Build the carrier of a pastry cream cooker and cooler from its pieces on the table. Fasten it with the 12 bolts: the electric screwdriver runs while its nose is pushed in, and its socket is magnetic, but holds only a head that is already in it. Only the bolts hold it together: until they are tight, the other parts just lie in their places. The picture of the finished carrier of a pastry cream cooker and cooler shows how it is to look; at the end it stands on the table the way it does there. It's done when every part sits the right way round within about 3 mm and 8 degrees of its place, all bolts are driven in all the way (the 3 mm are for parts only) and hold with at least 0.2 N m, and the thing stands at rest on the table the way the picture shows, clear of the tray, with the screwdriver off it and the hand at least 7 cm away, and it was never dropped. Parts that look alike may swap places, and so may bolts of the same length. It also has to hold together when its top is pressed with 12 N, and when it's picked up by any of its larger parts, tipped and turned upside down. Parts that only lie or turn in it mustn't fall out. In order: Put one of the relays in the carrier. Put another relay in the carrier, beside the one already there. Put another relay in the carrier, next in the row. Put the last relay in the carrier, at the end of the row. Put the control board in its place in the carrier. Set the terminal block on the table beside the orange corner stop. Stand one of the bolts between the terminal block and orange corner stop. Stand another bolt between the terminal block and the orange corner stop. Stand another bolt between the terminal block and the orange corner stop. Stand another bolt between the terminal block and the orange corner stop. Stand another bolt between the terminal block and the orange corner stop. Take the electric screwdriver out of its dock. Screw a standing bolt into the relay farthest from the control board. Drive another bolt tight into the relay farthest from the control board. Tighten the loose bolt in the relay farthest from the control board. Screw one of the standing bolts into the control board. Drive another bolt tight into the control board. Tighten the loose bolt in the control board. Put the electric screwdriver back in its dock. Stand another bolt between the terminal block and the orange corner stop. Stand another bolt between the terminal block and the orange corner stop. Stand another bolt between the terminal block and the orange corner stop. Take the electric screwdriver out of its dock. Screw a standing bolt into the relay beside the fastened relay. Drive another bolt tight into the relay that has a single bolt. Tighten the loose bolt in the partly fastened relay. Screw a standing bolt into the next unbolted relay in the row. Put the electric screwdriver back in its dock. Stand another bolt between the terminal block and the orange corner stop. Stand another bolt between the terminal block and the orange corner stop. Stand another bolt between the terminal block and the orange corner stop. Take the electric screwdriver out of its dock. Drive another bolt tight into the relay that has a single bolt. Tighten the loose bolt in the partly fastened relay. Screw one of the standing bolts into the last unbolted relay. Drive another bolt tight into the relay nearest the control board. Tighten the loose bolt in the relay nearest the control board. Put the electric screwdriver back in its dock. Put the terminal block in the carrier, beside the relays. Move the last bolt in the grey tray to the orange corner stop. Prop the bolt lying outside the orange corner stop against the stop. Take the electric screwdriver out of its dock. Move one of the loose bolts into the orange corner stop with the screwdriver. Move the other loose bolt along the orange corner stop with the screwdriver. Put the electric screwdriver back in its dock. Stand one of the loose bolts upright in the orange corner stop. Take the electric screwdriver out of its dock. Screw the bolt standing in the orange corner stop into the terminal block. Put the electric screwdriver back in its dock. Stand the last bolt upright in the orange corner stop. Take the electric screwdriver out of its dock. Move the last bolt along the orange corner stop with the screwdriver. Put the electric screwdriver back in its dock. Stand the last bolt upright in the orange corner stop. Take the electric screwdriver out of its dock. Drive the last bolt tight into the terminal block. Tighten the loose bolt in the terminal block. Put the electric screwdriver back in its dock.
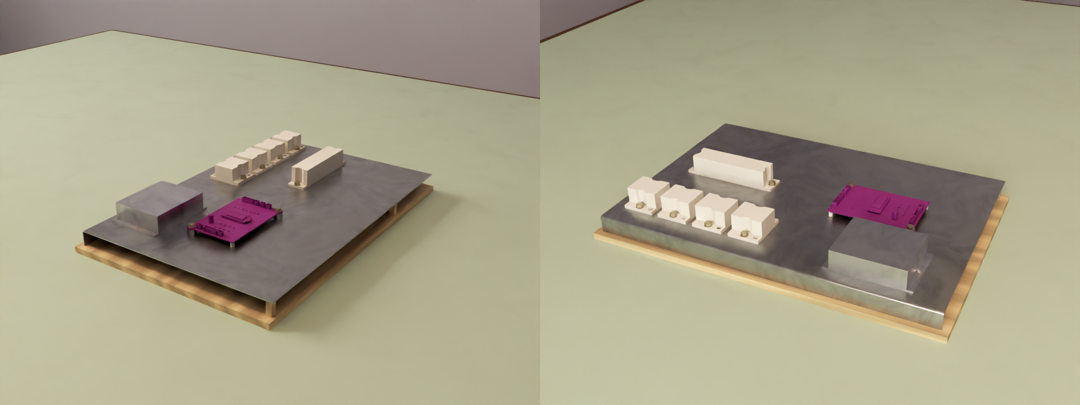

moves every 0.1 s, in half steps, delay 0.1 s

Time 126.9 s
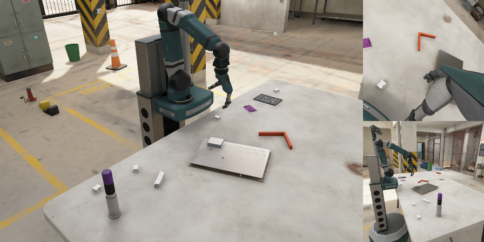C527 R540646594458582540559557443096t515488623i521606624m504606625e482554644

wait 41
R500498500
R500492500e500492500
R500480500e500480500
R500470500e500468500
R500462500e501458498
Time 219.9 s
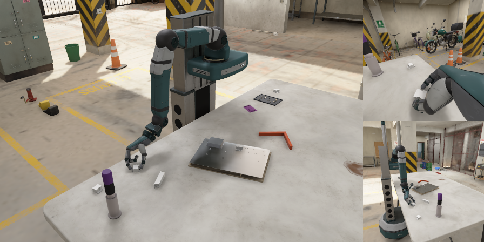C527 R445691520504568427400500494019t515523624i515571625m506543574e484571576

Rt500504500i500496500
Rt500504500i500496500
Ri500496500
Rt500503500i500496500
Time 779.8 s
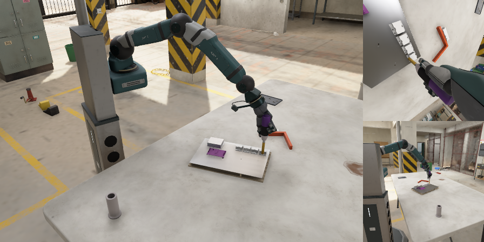C527 R589658520529553420553561559000t571593578i522549585m505542573e499556576

hold
hold
hold
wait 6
R498496499
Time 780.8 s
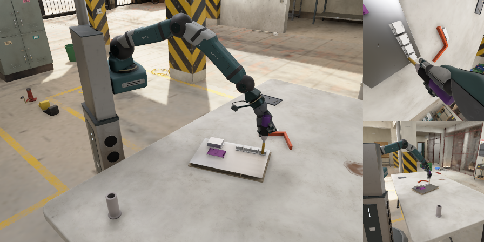C527 R589658520529553420553561559000t571593578i522549585m505542573e499556576

R497494501
R500496500
R500500500
R501508498
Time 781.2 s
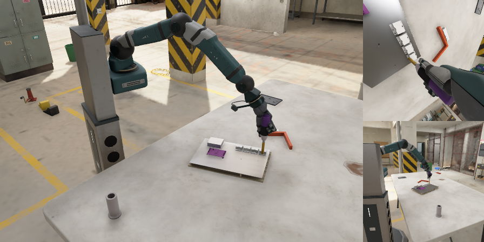C527 R589657520529553420553561559000t571593578i522549585m505542573e499556576

R501512498
R499512497
hold
Ri500498494
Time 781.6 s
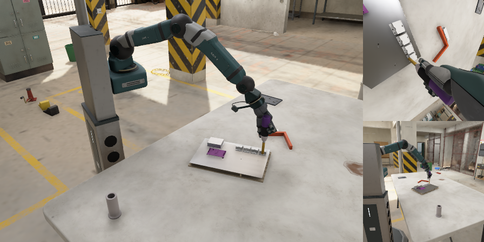C527 R589658520528553420553561559000t571593578i522549585m505542573e499557576

R498508496
hold
R498508496
hold
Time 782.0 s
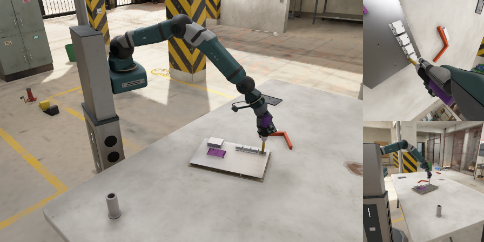C527 R589658520528553420553561559000t571593578i522549585m505542573e499557576

R498508496
hold
R498508496
hold
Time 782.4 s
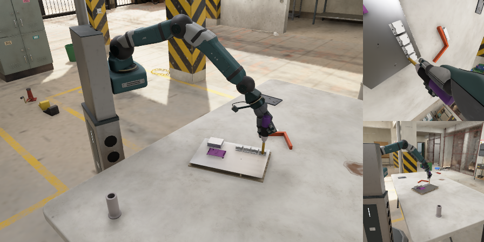C527 R589659520528553420553561559000t571593578i522549585m505542573e500557576

R498508496
hold
hold
R498508496
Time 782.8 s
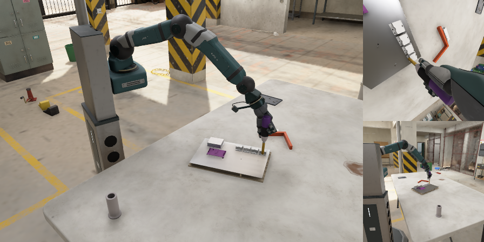C527 R589659520528553420553561560000t571593578i522549585m505542573e500558576

hold
R498508496
hold
R498508496
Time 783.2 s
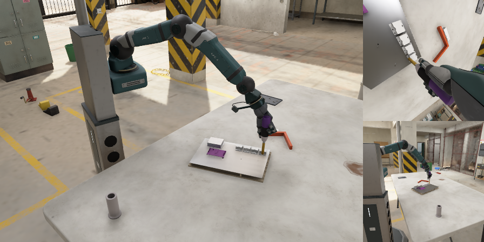C527 R589659520528553420553561560000t571593578i522549585m505542573e500558576

hold
hold
R496508495
hold
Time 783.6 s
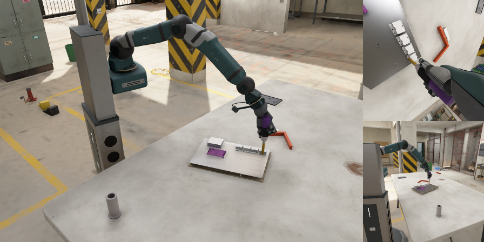C527 R589659520528553420553561559000t571593578i522549585m505542573e500558576

R499508494
hold
hold
hold
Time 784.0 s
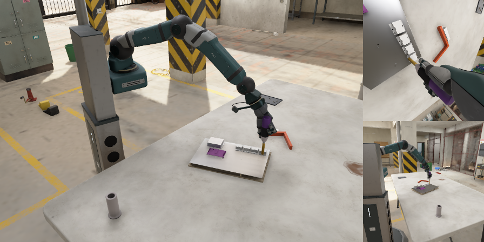C527 R589659520528554420553561560000t571593578i522549585m505542573e500558576

hold
hold
hold
hold
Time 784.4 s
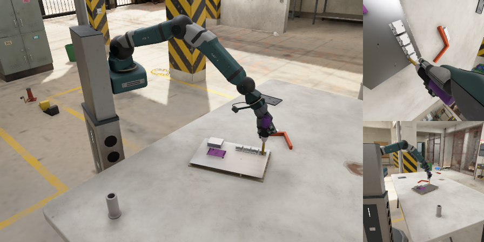C527 R589659520528553420553561560000t571593578i522549585m504542573e500558576

hold
Ri500498494m501501493
hold
hold
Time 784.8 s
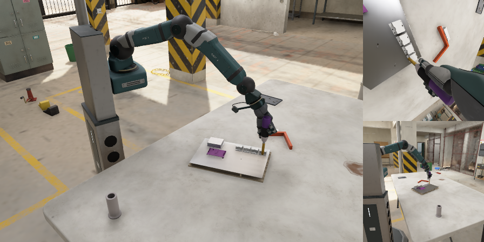C527 R589659520528553420553561560000t571593578i522549585m505542573e500558576

hold
hold
Rm500501493
hold
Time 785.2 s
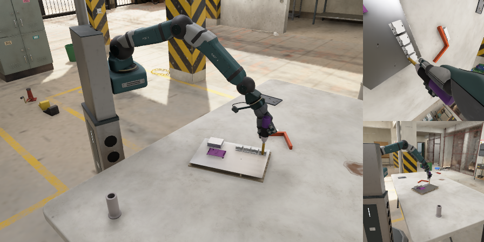C527 R589659520528553420553561560000t571593578i522549585m505541573e500558576

hold
hold
hold
hold
